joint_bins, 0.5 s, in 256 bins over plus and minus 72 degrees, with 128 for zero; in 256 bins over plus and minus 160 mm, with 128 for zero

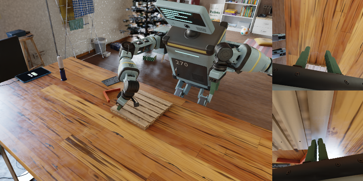R joints 123 16 -112 68 -98 90 -48, 620 -207 44, 3 -44 -90, 98 18 -5, 6. L joints 138 59 -84 116 -72 105 -32, 432 279 267, -1 0 -100, 100 -4 -1, 41. Torso joints 355. Base. Camera 1392 498 818, -68 -51 -53, -60 80 1

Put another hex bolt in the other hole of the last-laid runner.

128 128 128 128 128 128 128 0 128 128 128 128 128 128 128 96 128 128 128 128
